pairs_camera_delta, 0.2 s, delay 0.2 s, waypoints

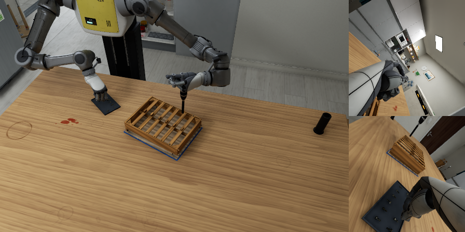R -384 -84 1478, -11 72 69, 70 55 -46, 0, tips 19 44 123, 20 56 123, 7 48 70, -11 46 62. L -22 -179 1186, -92 -36 17, 38 -68 63, 0, tips 25 -82 121, 26 -86 104, 5 -34 65, -13 -34 62. Base. Camera 1816, -1 -68 -73

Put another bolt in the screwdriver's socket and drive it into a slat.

R: position x=+7 y=-15 z=-48 rotation rx=-27.3 ry=-24.6 rz=+0.5 thumb thumb_x=+1 thumb_y=+6 thumb_z=-2 index index_x=+1 index_y=-5 index_z=-3 middle middle_x=+0 middle_y=+0 middle_z=-1 ring ring_x=+0 ring_y=+0 ring_z=-1 | L: position x=-136 y=-22 z=-8 rotation rx=+1.7 ry=+9.2 rz=+14.8 thumb thumb_x=+3 thumb_y=-13 thumb_z=-11 index index_x=-1 index_y=+6 index_z=+0 middle middle_x=+1 middle_y=-5 middle_z=-4 ring ring_x=+0 ring_y=-3 ring_z=-3 | base forward=+0 left=+0 turn_left=+0.0
